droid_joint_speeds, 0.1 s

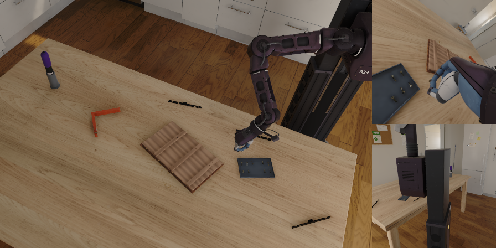R joints 54 87 -91 104 35 -63 113, 356 -511 72, 0 0 -100, 36 -93 0, 0, tips 15 34 90, 16 44 91, 5 38 53, -9 36 47, -18 35 43. Torso joints 681. Base. Camera 1125 -788 1208, -62 3 -79, -2 100 6

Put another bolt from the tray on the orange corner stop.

[0.00, 0.00, 0.00, 0.00, 0.00, 0.00, 0.00, 1.00, 0.000, 0.000, 0.000, 0.000, 0.000, 0.000, 0.000, 0.000, 0.000, 0.000, 0.000, 0.000, 0.000, 0.000, 0.000, 0.000, -0.006, -0.012, 0.01]
